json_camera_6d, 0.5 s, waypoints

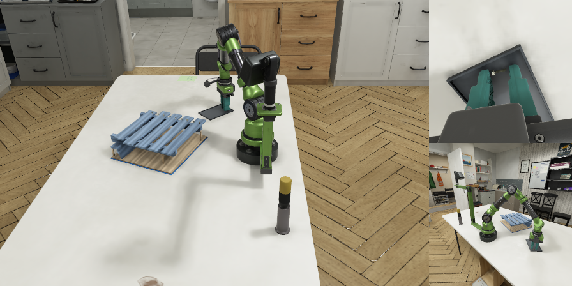R 53 -177 2116, 3 85 52, 37 48 -80, 22. Camera 971, -3 -85 -52
{"arm": {"position": [0.053, -0.177, 2.116], "rotation": [0.928, -0.220, 0.300, 0.371, 0.477, -0.797], "gripper": 0.022}}

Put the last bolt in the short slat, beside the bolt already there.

{"arm": {"position": [0.053, -0.174, 2.118], "rotation": [0.926, -0.223, 0.305, 0.376, 0.476, -0.795], "gripper": 0.000}}
